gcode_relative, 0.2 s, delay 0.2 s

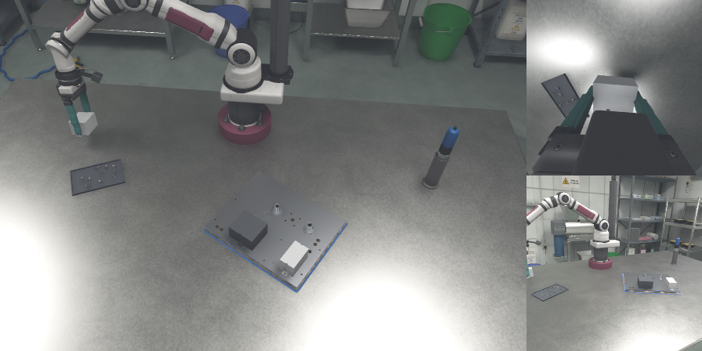R 103 -484 58, 22 5 -97, -98 2 -22, 66. Camera 1034 167 965, -65 -7 -76, -10 99 0

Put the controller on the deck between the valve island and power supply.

G91 G1 X13.5 Y25.7 Z19.2 A1.8 B-10.0 C3.8 S55.7
